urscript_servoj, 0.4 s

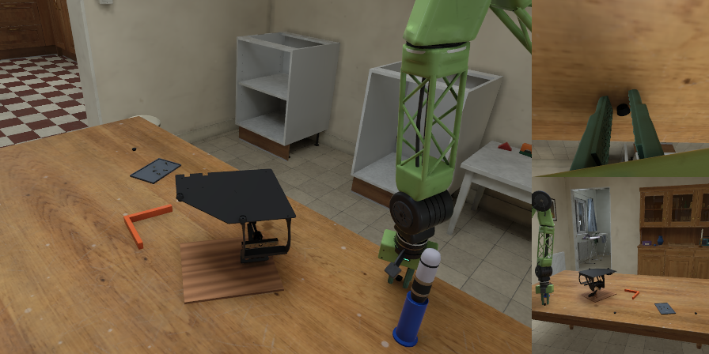R joints -12 48 141 62 -11 50, 557 65 0, -3 -18 -98, 99 -15 0, 22. Torso joints 651. Base. Camera 708 815 643, 20 -85 -48, -96 -26 5
servoj([-0.2168, 0.8371, 2.4634, 1.0809, -0.2003, 0.8663])
rq_move(201)
set_torso([0.651])
set_base([0.000, 0.000, 0.0000])

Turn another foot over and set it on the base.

servoj([-0.2190, 0.8378, 2.4625, 1.1070, -0.2042, 0.8426])
rq_move(232)
set_base([0.000, 0.000, 0.0001])
